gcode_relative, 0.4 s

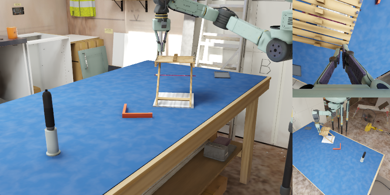R 776 173 245, 1 -1 -100, 74 67 0, 5. Base. Camera -122 1554 529, 56 -77 -32, -81 -58 -1

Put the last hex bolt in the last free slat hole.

G91 G1 X18.2 Y-3.4 Z-0.6 A-0.6 B0.0 C7.6 S0.0
